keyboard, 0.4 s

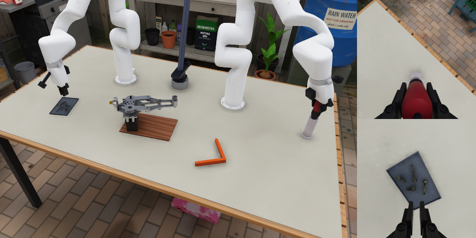R -592 791 1187, 1 100 1, -80 0 60, 12. L 603 695 942, 34 93 15, 39 0 -92, 37. Camera 881, 0 64 77, 100 0 0

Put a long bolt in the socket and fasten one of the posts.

R> a21 f16 w6 e2 L> x10
